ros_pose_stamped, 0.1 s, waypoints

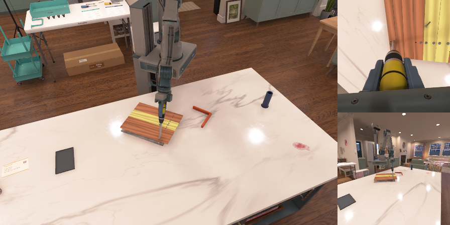R 226 -491 184, 6 -38 -92, -1 93 -38, 32. Base. Camera 631 -1258 1047, -30 64 -70, 91 42 -1
pose: {position: {x: 0.2261, y: -0.4911, z: 0.1843}, orientation: {x: -0.008, y: 0.981, z: -0.193, w: 0.027}}
gripper: {position: 0.0316}
base: {forward: 0.0000, left: 0.0000, turn_left: 0.000}

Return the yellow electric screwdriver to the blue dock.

pose: {position: {x: 0.2262, y: -0.4881, z: 0.1835}, orientation: {x: -0.006, y: 0.979, z: -0.204, w: 0.029}}
gripper: {position: 0.0217}
base: {forward: -0.0001, left: 0.0000, turn_left: -0.001}
